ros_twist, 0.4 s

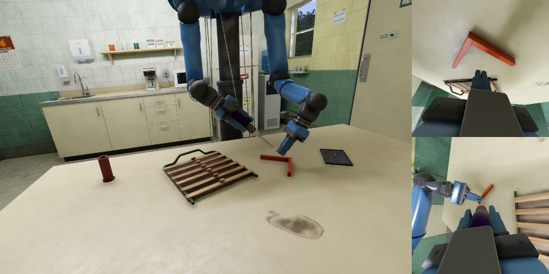R 495 -2 195, 17 77 -62, 50 -61 -62, 40. L 491 141 68, 1 -53 -85, 100 0 1, 2. Base. Camera 1224 -130 412, -94 -4 -33, -2 100 -8

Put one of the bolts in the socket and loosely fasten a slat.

right_twist: {linear: {x: 0.000, y: 0.000, z: 0.000}, angular: {x: 0.00, y: 0.00, z: 0.00}}
right_gripper: {position: 0.030}
left_twist: {linear: {x: 0.000, y: -0.018, z: 0.026}, angular: {x: 0.00, y: 0.00, z: 0.00}}
left_gripper: {position: 0.000}
cmd_vel: {linear: {x: 0.000, y: 0.000}, angular: {z: 0.000}}
